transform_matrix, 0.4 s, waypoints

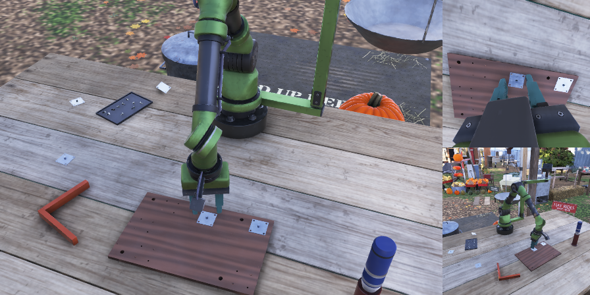R 380 61 805, -14 -6 -99, -41 91 0, 42. Camera 966 331 1502, -72 -29 -64, -36 93 -1
matrix: -0.900 -0.413 -0.136 0.380 -0.409 0.911 -0.057 0.061 0.148 0.004 -0.989 0.805; gripper: 0.042

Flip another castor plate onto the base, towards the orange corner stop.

matrix: -0.870 -0.492 0.001 0.377 -0.492 0.870 -0.005 0.061 0.002 -0.005 -1.000 0.805; gripper: 0.036
